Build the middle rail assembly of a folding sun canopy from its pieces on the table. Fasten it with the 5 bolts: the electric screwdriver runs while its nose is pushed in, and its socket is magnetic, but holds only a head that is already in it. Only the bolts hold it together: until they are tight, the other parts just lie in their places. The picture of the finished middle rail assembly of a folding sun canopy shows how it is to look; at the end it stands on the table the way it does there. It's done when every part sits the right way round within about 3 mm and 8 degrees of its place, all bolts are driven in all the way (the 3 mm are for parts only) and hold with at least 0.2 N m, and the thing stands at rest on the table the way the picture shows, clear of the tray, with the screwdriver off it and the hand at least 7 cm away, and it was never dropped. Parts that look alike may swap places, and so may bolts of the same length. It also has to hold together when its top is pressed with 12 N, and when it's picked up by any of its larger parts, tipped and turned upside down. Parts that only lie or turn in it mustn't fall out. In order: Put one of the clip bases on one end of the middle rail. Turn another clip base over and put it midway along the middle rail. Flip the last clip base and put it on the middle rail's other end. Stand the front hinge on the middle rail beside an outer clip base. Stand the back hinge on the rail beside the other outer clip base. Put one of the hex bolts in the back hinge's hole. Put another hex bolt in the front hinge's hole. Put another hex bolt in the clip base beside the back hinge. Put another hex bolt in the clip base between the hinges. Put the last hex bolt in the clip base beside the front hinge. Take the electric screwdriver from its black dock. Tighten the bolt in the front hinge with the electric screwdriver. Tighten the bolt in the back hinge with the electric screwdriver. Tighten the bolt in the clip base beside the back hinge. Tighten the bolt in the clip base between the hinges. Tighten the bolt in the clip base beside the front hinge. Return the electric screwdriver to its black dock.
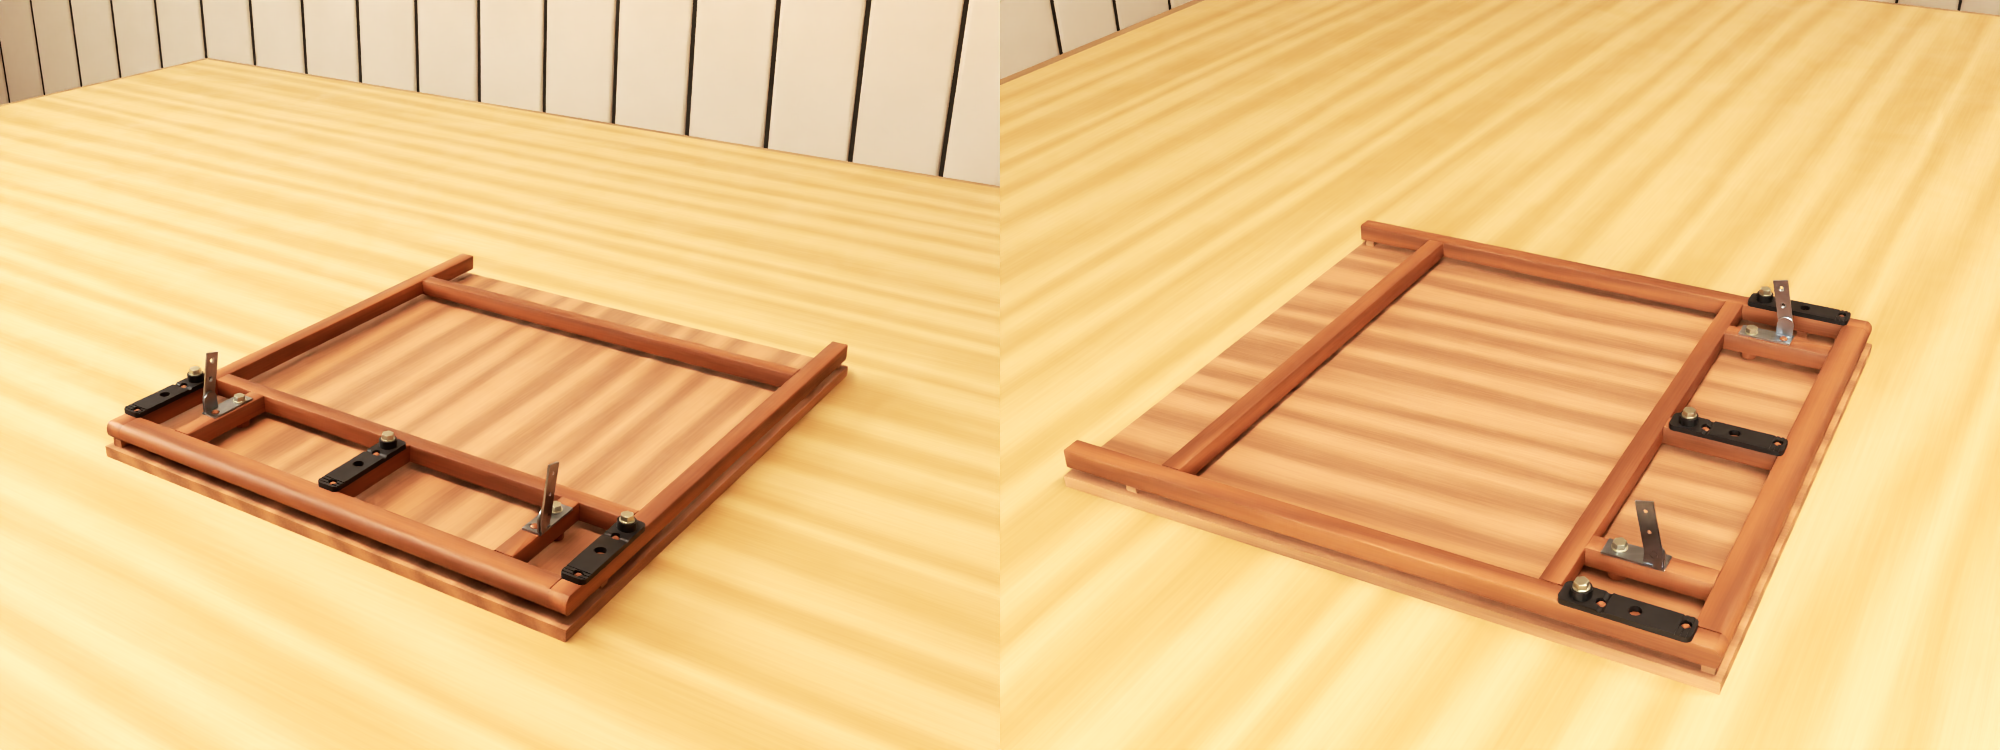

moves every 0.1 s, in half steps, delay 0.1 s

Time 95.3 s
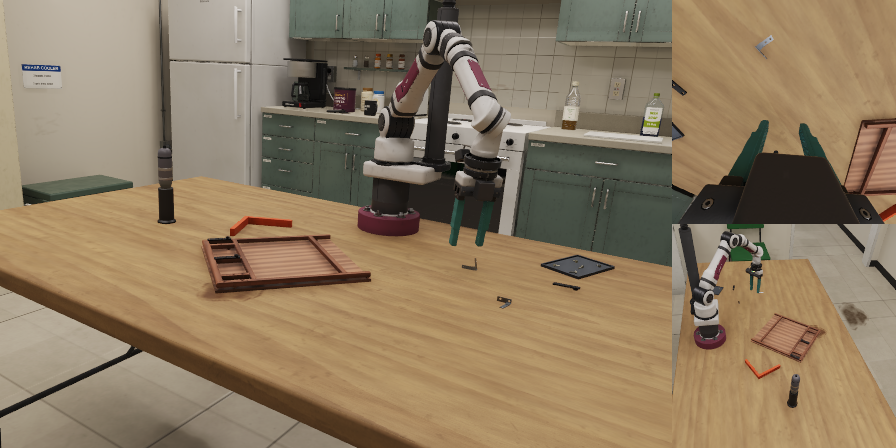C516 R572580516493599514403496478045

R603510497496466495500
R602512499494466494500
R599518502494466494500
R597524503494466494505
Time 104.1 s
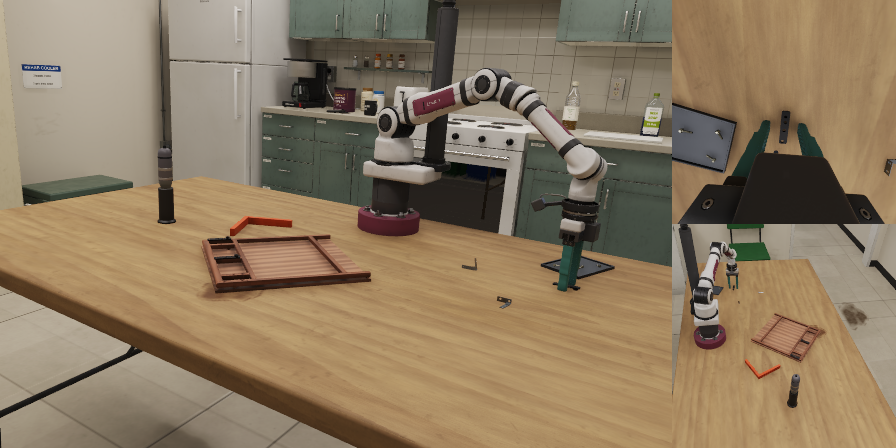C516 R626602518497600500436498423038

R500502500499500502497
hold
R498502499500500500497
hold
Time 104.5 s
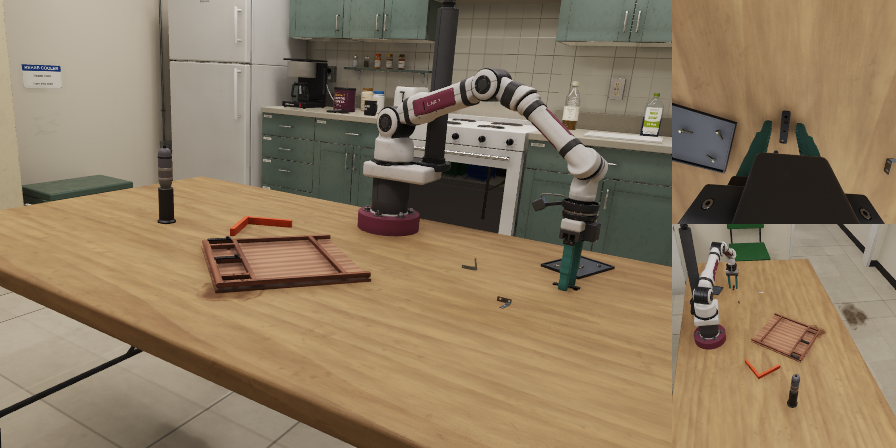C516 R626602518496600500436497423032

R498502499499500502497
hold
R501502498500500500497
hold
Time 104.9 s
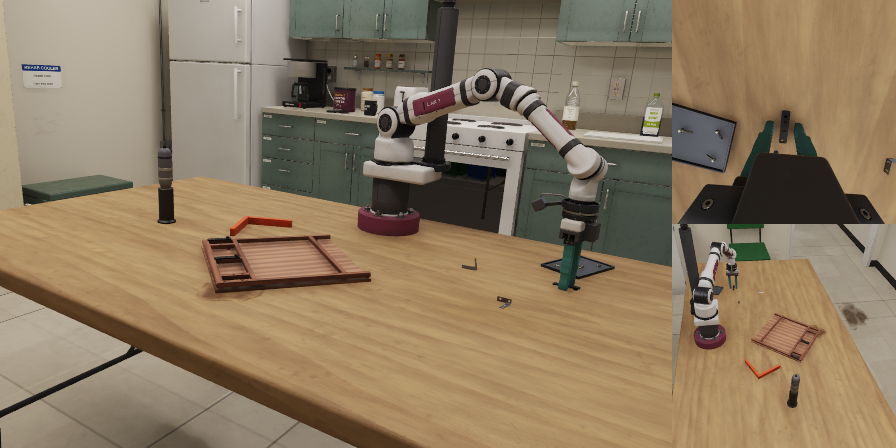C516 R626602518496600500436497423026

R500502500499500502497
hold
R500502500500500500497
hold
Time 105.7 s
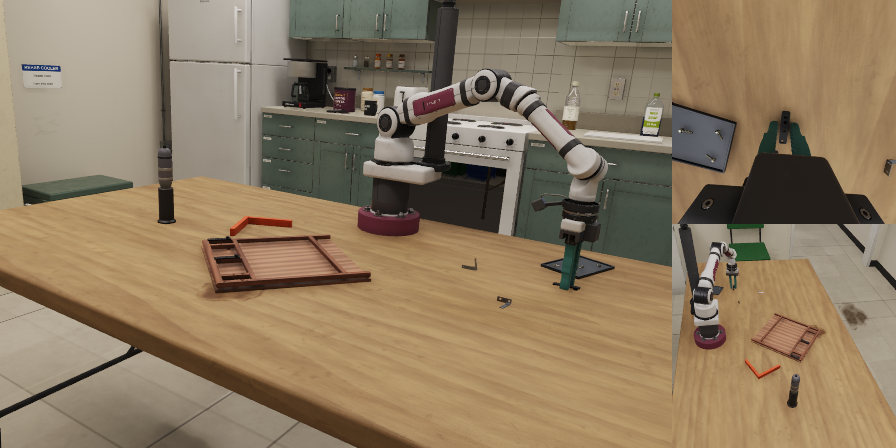C516 R626602518496600500436498423015

R500502500500500500497
hold
R498502499498500499497
hold
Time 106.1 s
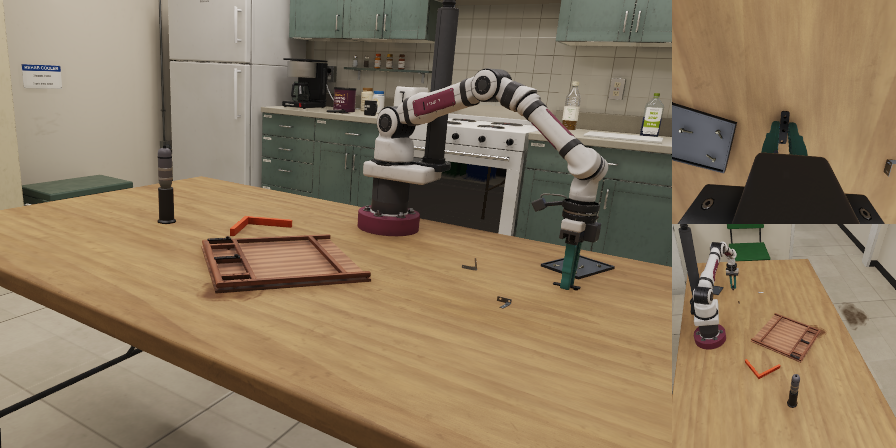C516 R626602518497600500436498423011

hold
R500502500499500502496
R500502500499500502508
hold
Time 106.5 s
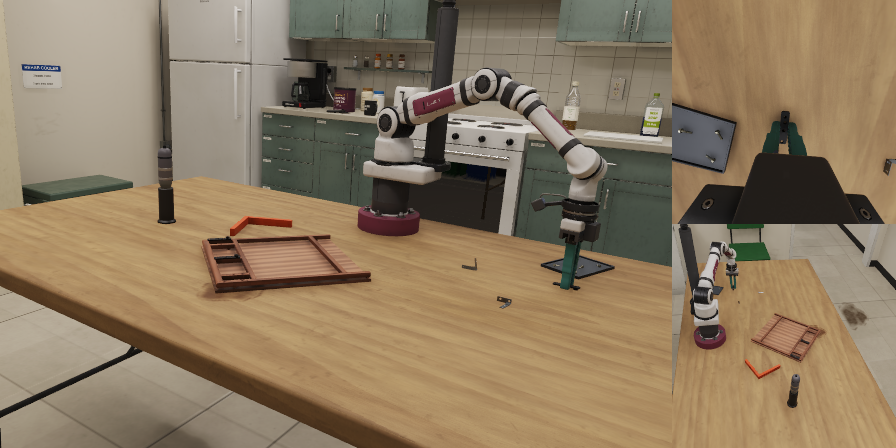C516 R626601518496600499436497423011

R500502500500500500500
hold
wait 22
R500502500500500500490
hold
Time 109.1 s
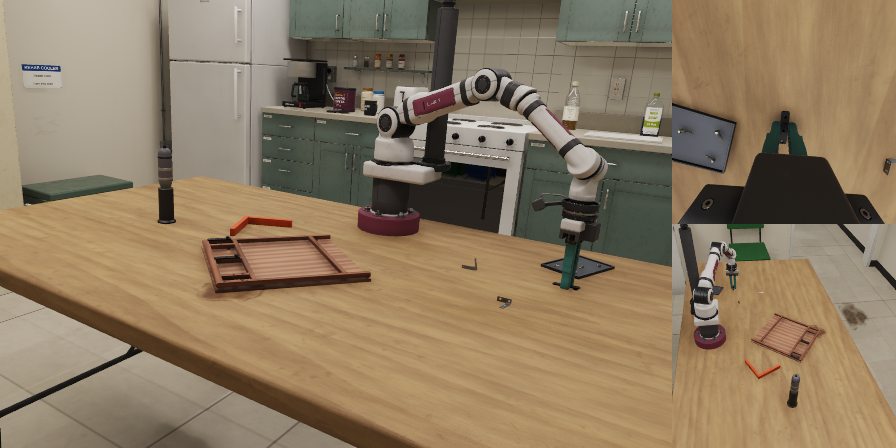C516 R626602518496600499436497423011

hold
R495496497
R489486495
R472470488502496501500
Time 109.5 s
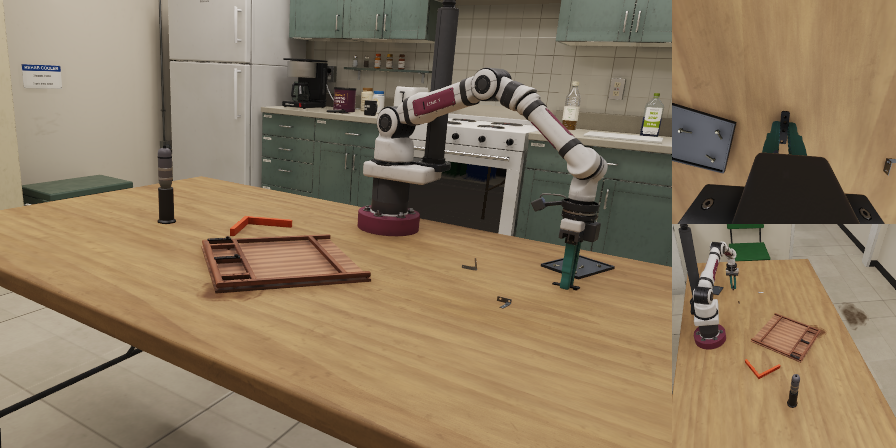C516 R625601518496600499436497423011

R453458481503494502500
R436454477503492502500
R424454475503492502500
R415458474503492502500
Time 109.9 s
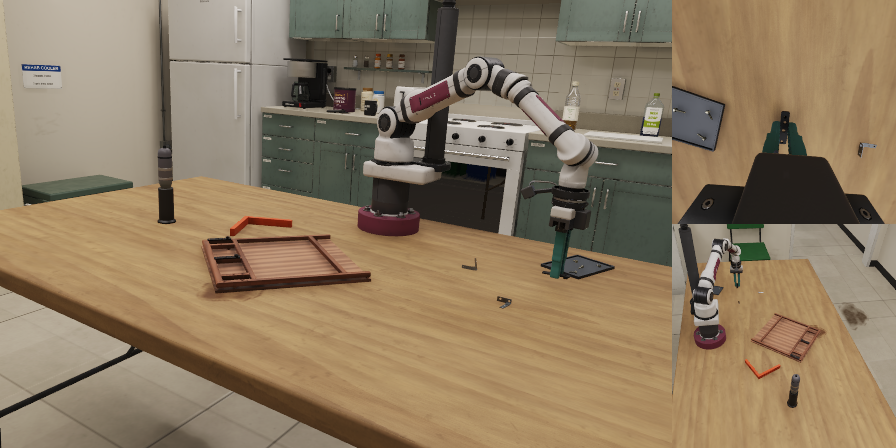C516 R616593514496600500439498421011

R412466472503492502500
R410470471502490501500
R407474471502490501500
R406482470501490503500
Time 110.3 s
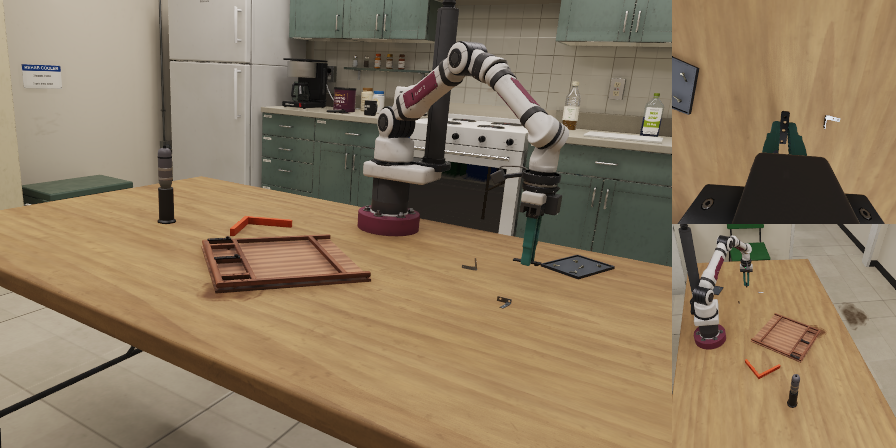C516 R598586508496600502444500417011

R403488471501490503500
R402494473501490503500
R401498474499492502500
R402502475499492502500
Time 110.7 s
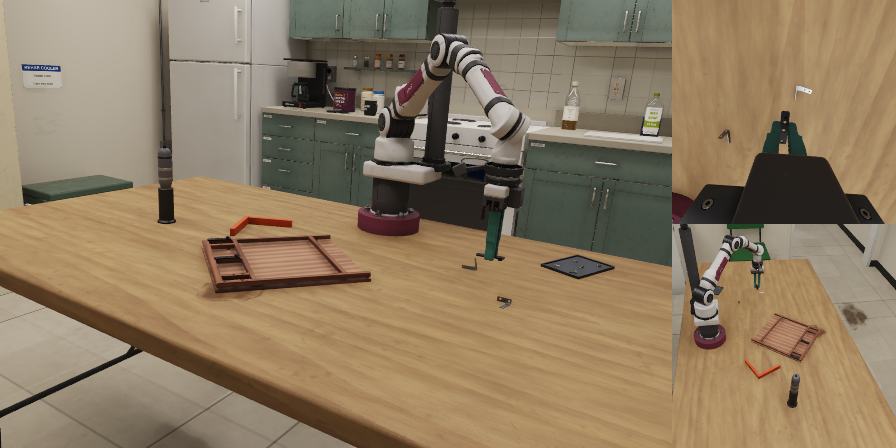C516 R577583502496600503450500413011

R403508478500490500500
R403512478500490500500
R403516478497490501500
R405522475496490502500
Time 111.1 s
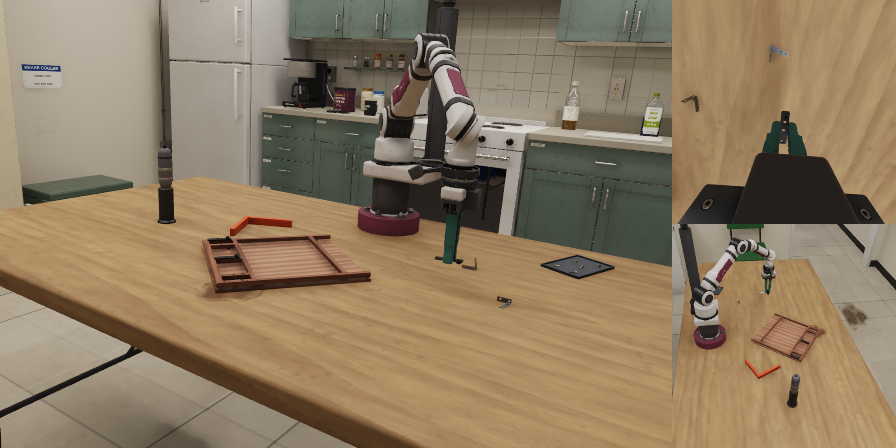C516 R556584498497600503456501410011

R408528474496490502500
R410536478497492501500
R414540480497492501500
R424542482496492502500
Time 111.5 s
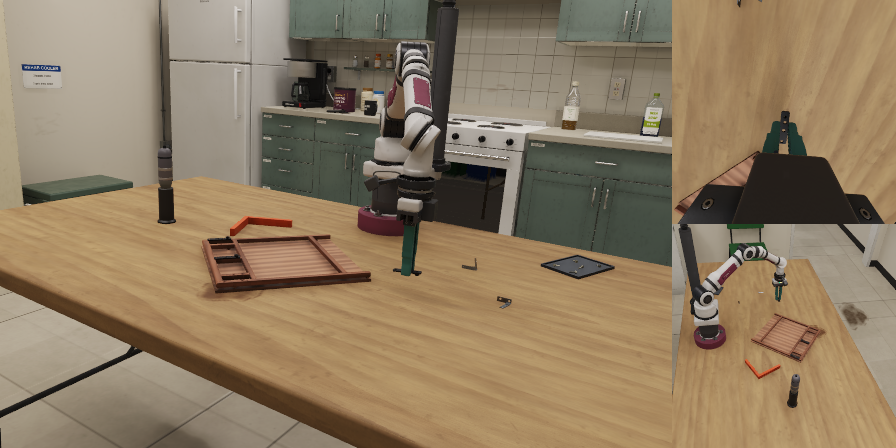C516 R537590493497600501463500407011

R437542487496492502500
R460532492
R480522495497498501500
R490512496
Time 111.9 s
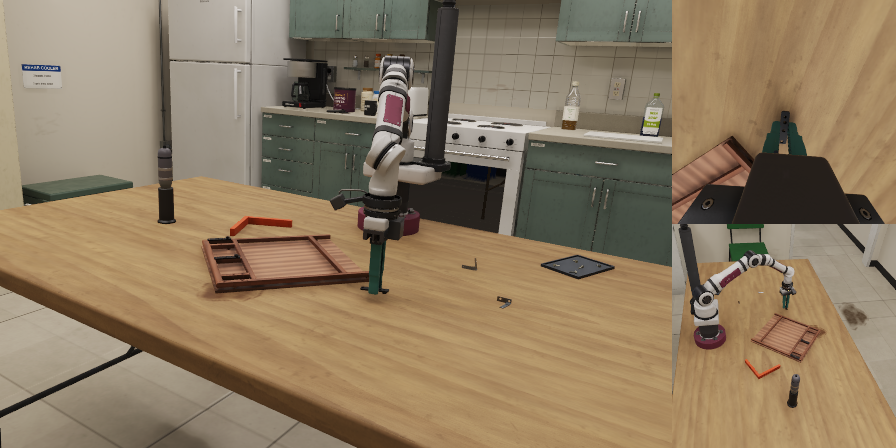C516 R524598490497600499467498405011

hold
hold
hold
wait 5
R499506502
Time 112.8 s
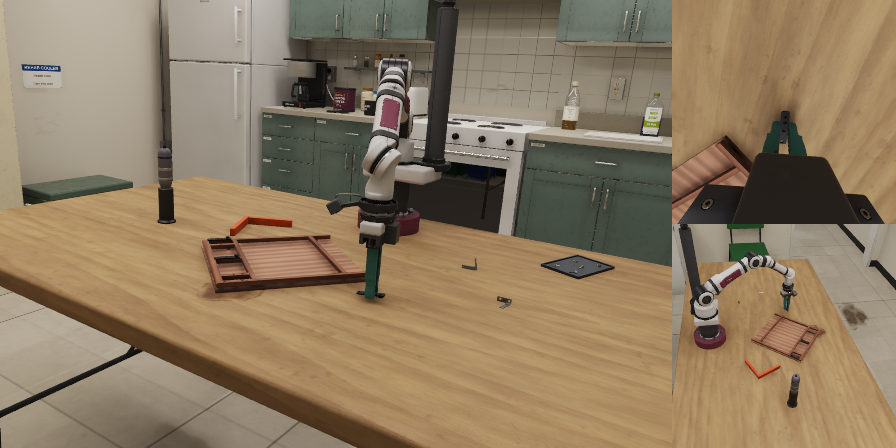C516 R522600490496600499468497405011

R499514502
R499512502
R500504500500500500515
hold
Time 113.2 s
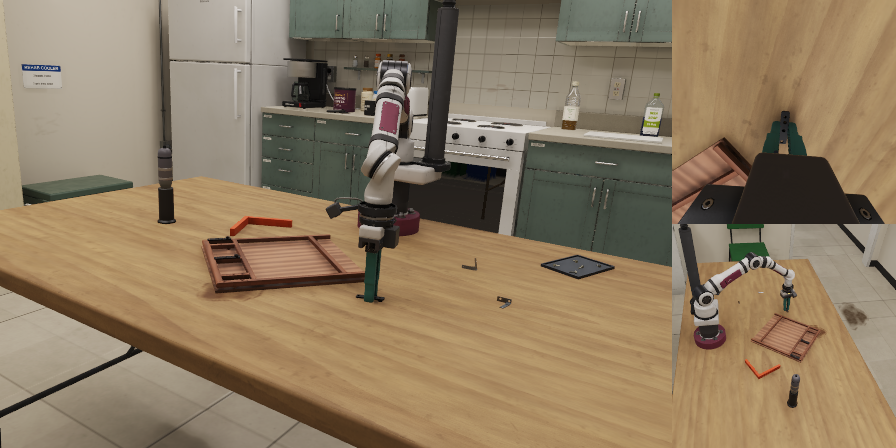C516 R522602490496600499468497405011

hold
hold
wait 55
R499494502499500497500
R499488502497500489500
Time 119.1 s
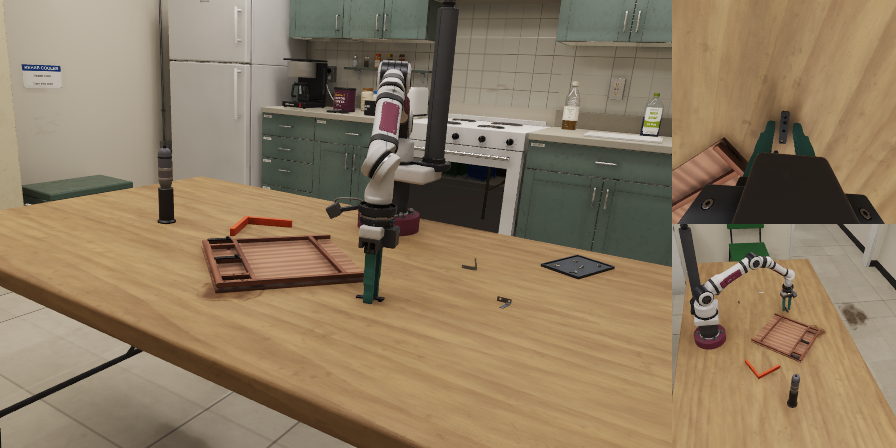C516 R522602490496600499468498405026

R494480501495500478500
R489478503489500468503
R485482505484500457500
R484490507483500455497
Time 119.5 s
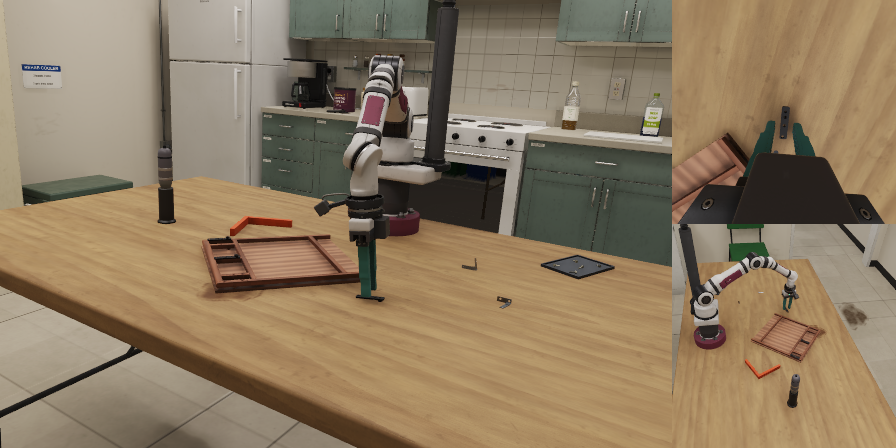C516 R521598491511599494467498405027

R487498506485500460500
R491506504489500472500
R494510501493500484500
R497508501497500493505
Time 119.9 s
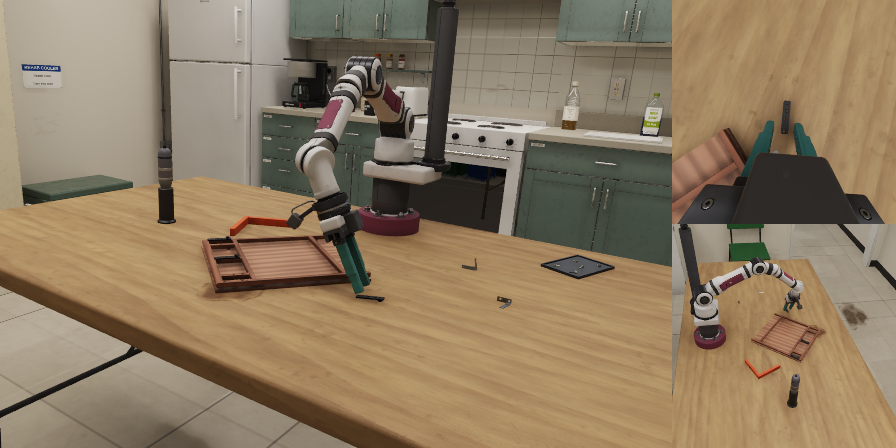C516 R517597493538591484467497406029

hold
R500502500
hold
hold
hold
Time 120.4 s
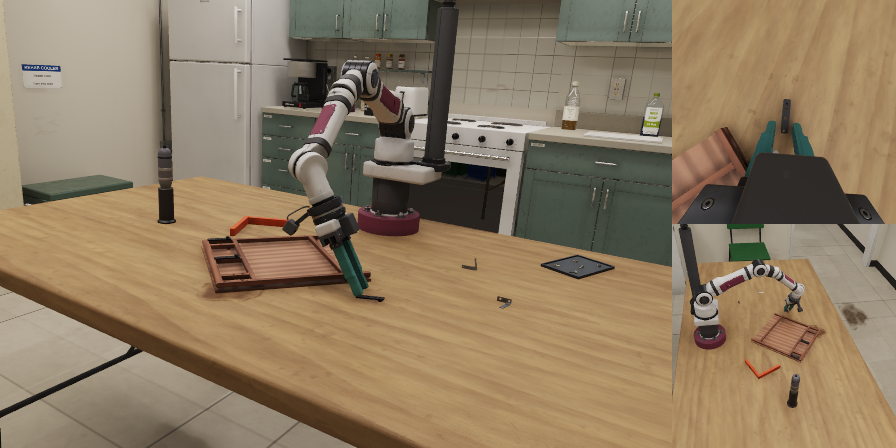C516 R517598493541590483467497406024

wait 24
R500502500500502500500
R501504498
R501504498
R499504497
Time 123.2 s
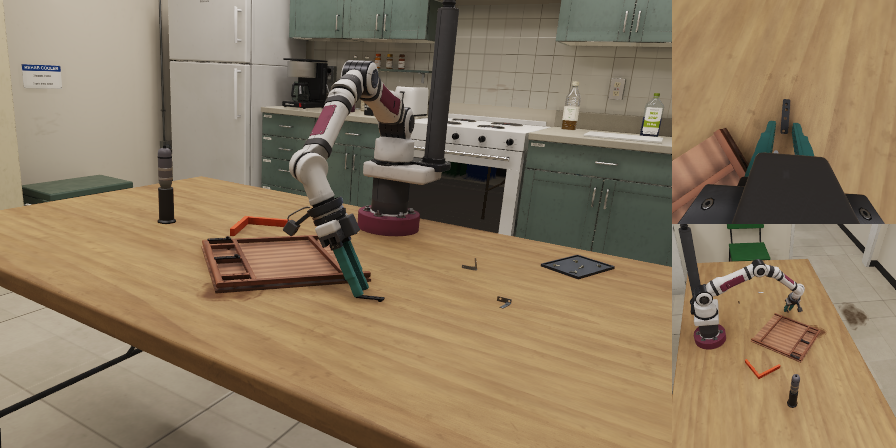C516 R517599492541590483466497406024

R499506497
R500508500
R500506500
R500506500
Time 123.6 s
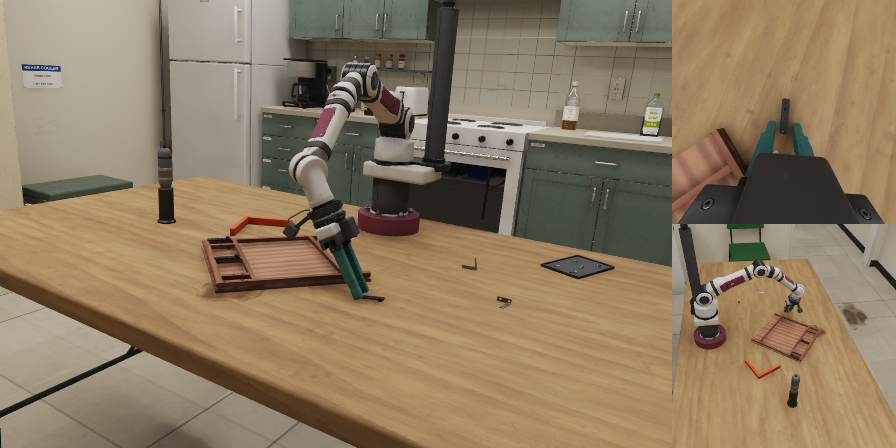C516 R517600492541590483466497406024

hold
R500504500500500500497
hold
R502504501500500500497
hold
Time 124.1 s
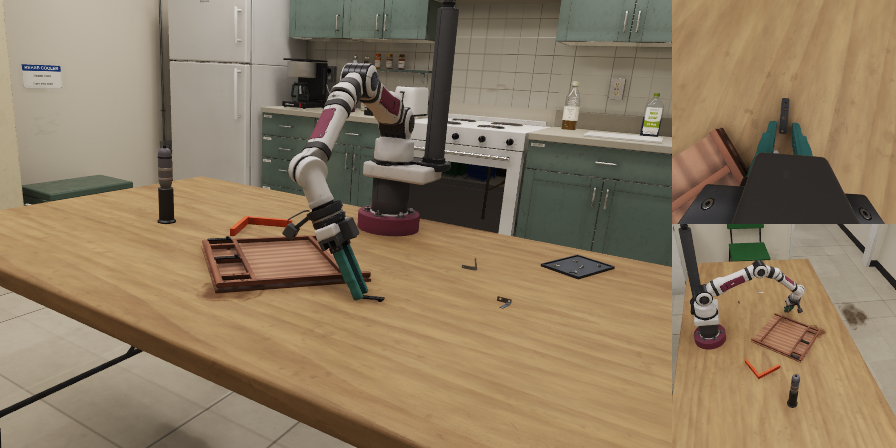C516 R517600492541589482466497406021

R502504501500500500497
hold
R500504500500502500497
hold
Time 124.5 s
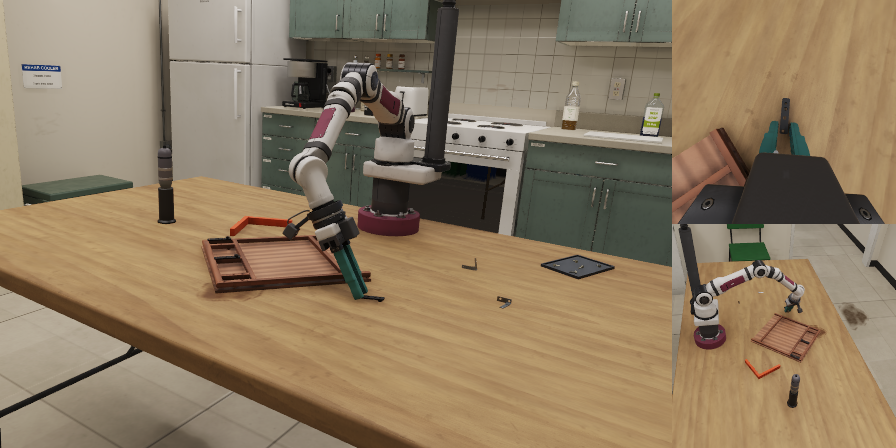C516 R517600492541589482466497406016

R500504500500500500497
hold
hold
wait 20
R502504501502500501494
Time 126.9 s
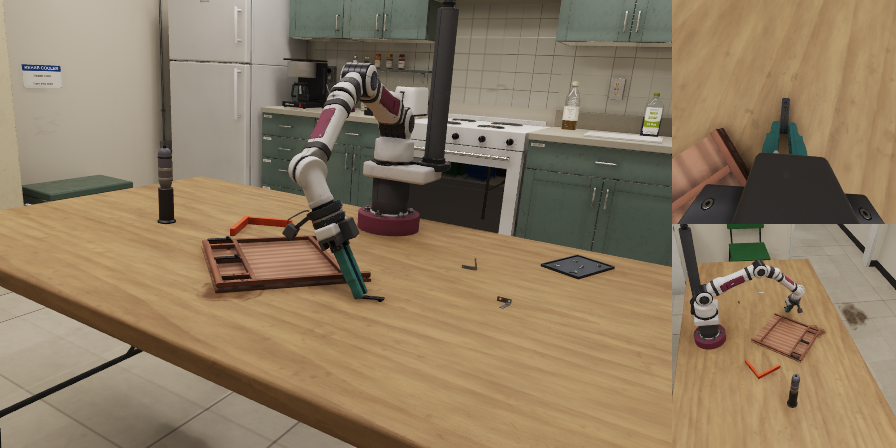C516 R517600492541589482466497406011

R502504501502500501494
R502502501500502500494
R503496499502504497500
R504488500509510494500
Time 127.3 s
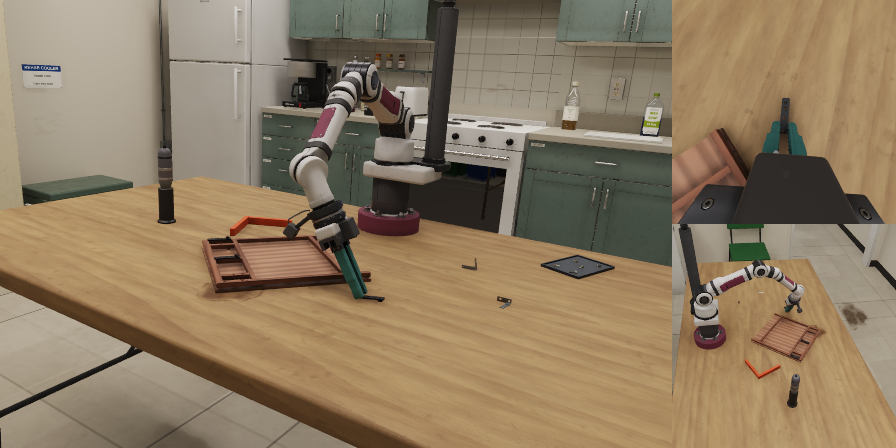C516 R517600492541590482465497406011

R507482504518524490500
R509480505528536484500
R511484505536546480500
R512486507540552477500
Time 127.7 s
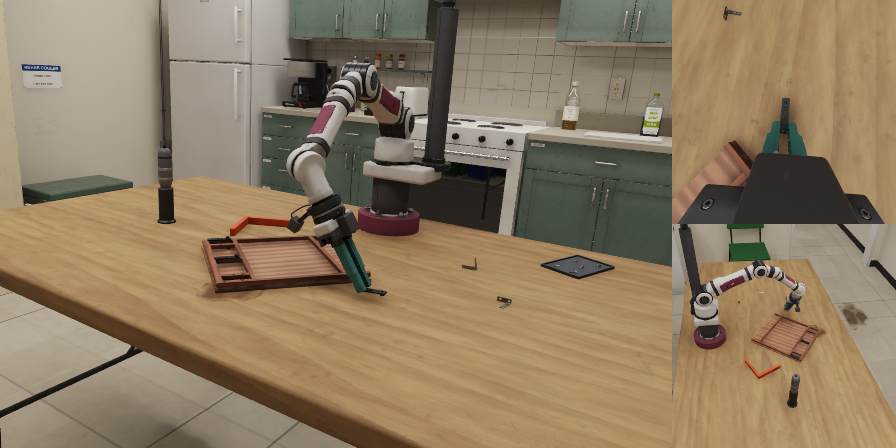C516 R518597493545588487447515417011

R514486508540554477500
R515486507542552477500
R513486506542552477500
R511486505543552475500
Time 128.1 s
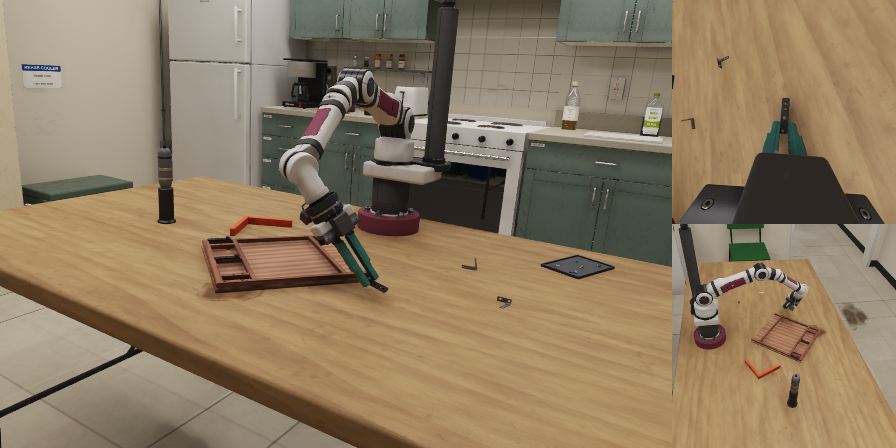C516 R520595494556583493425547453011

R512486503545552476500
R512488500545550476500
R510488499545550476500
R509486501546548474500
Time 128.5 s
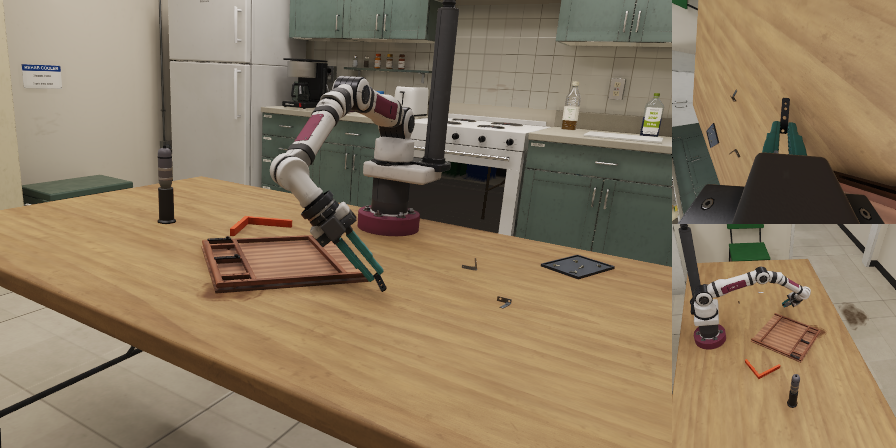C516 R522593495567574496426567503011

R510484499546548474500
R510486499546548474500
R507486497546546474500
R505488496549544474500
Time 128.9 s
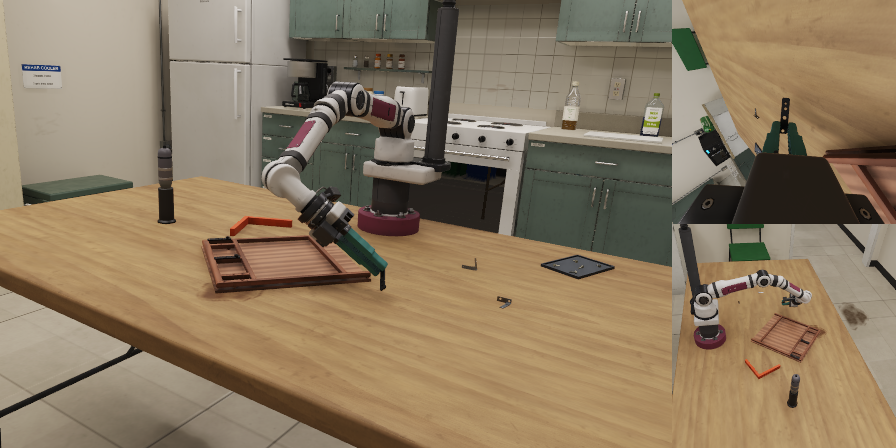C516 R524590496578562493449569551011

R504490493550544472500
R504492493548544471500
R502494492548544471500
R499498490549542469500
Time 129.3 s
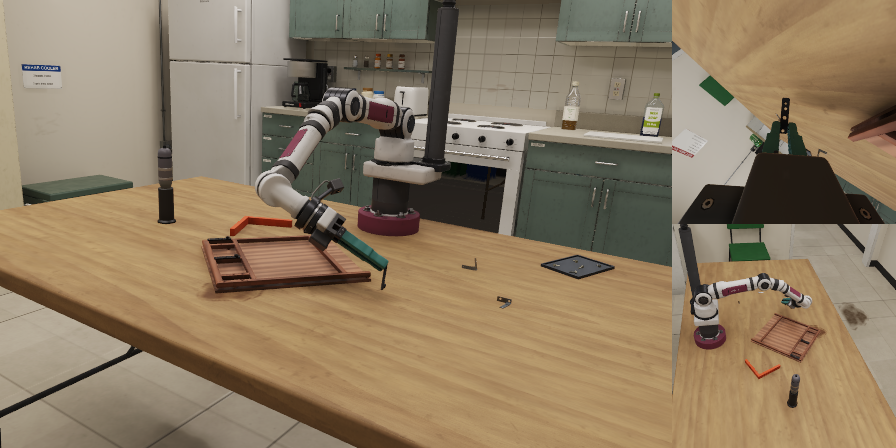C516 R525588496586549486485551585011

R498500487549540467500
R498504487546538467500
R496510488541534471500
R496514488532528475500
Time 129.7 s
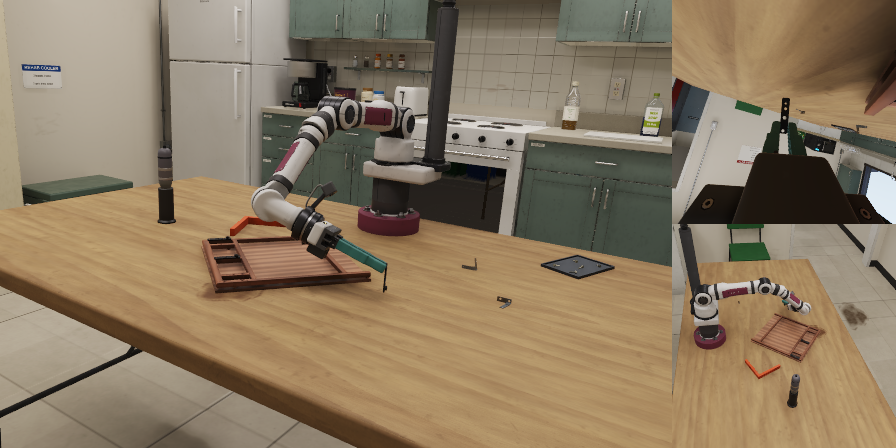C516 R525589494590535475520516597011

R498514492519518484500
R499512497509508494500
hold
hold
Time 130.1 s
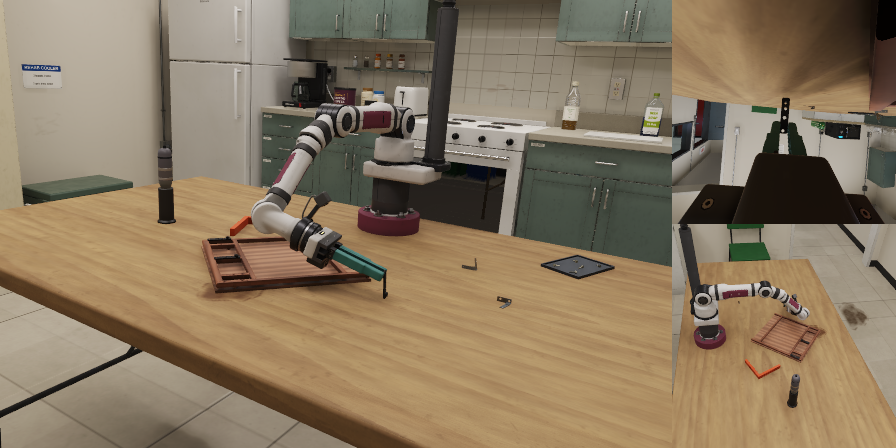C516 R525592493590529469532501595011

R498500499500500500500
hold
R500500500
hold
hold
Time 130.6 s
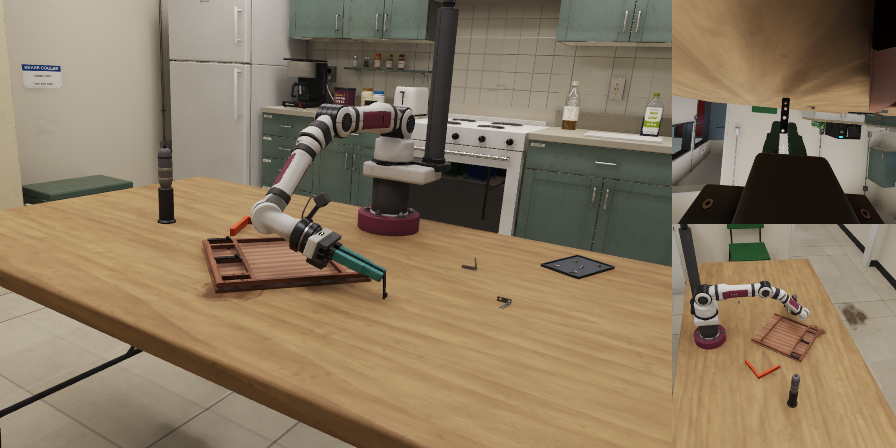C516 R525592493590529469532501595011

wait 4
R500502500
R500506500501500503500
R499508502504500509500
R497508501507500516500
R494506501509500524500
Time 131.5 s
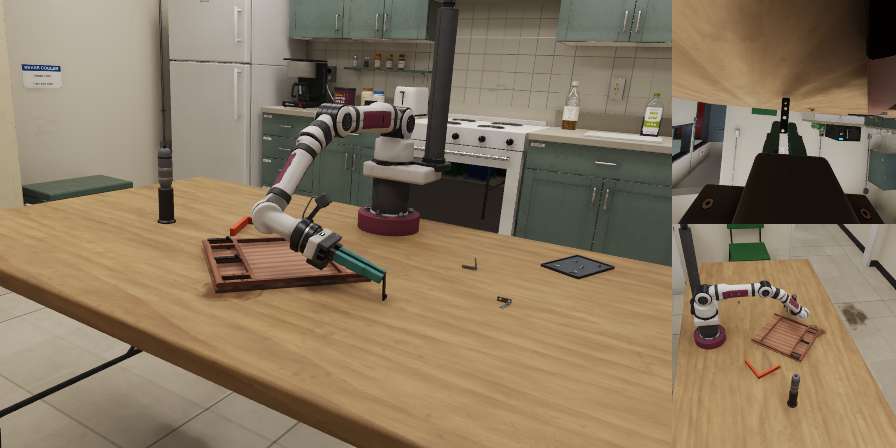C516 R525593493590532469532501595011

R493504503511500532500
R492504505513500536500
R492504505514500534500
R493504503514500534500
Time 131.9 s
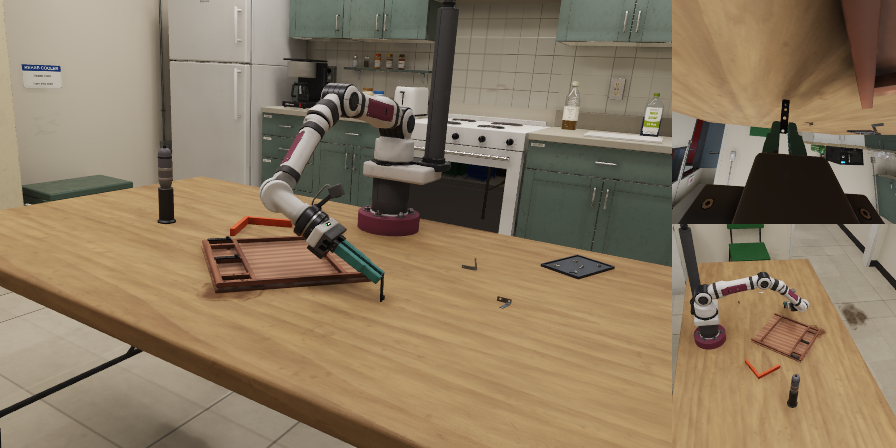C516 R524592493580553472532501595011

R492504502513500536500
R493506503513498536500
R492506505514500534500
R492506505514500534500
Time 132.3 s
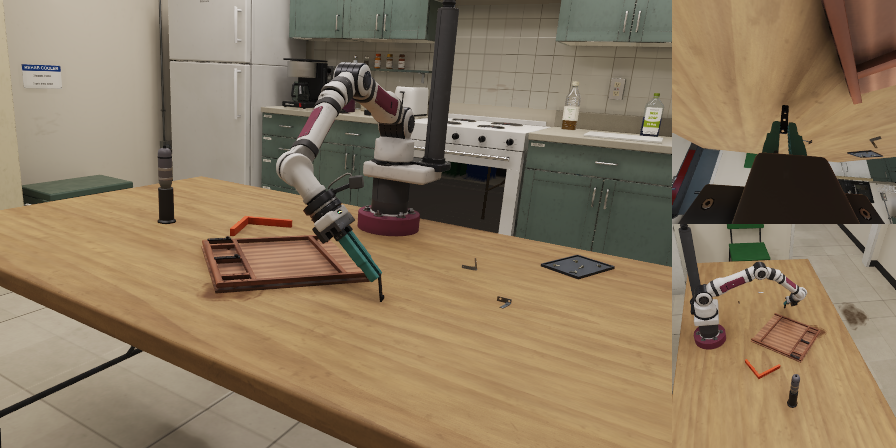C516 R522592493564574479532500595011

R493508503515500537500
R496508502515500537500
R496508502513500536500
R496508502513500536500
